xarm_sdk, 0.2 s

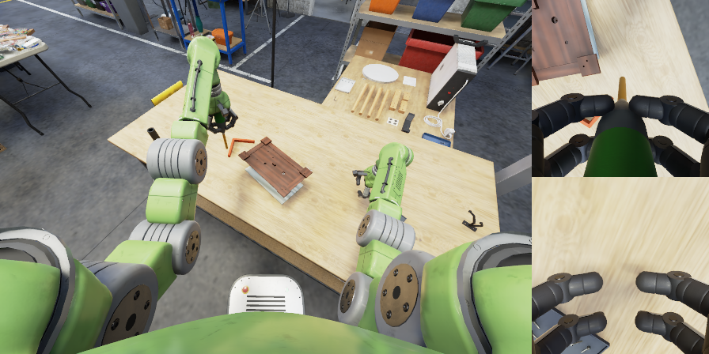R 517 -427 88, 6 0 -100, 99 -9 6, 24, tips 19 -20 131, 18 20 130, -18 19 130, -18 -20 130. L 648 171 322, 0 -1 -100, -51 86 -1, 10, tips 19 14 129, 18 -13 130, -18 -10 130, -18 12 130. Base. Camera 106 0 816, 54 1 -84, 1 -100 0
right.set_servo_cartesian([516.7, -427.1, 87.9, 176.7, -0.1, 84.6])
right.set_gripper_position(164)
right.move_thumb(18.8, -20.5, 130.6)
right.move_index(18.4, 19.8, 130.0)
right.move_middle(-18.4, 19.5, 130.0)
right.move_ring(-18.4, -19.6, 130.0)
left.set_servo_cartesian([648.3, 171.4, 322.4, -179.7, -0.1, -149.3])
left.set_gripper_position(68)
left.move_thumb(18.8, 13.6, 129.5)
left.move_index(18.4, -12.6, 130.2)
left.move_middle(-18.4, -10.4, 129.7)
left.move_ring(-18.4, 12.3, 129.7)
base.move(0.0, 0.0, 0.0)

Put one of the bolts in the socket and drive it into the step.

right.set_servo_cartesian([505.0, -459.8, 76.0, 176.2, -1.3, 64.0])
right.set_gripper_position(156)
right.move_thumb(18.8, -19.1, 130.5)
right.move_index(18.4, 20.0, 130.3)
right.move_middle(-18.4, 20.0, 130.7)
right.move_ring(-18.4, -19.9, 130.4)
left.set_servo_cartesian([648.3, 125.1, 326.3, -179.3, 0.1, -153.1])
left.set_gripper_position(0)
left.move_thumb(18.4, 0.0, 119.7)
left.move_index(18.4, 11.5, 112.3)
left.move_middle(-18.4, 12.0, 112.1)
left.move_ring(-18.4, -11.5, 112.4)
base.move(0.1, -0.1, 0.0)
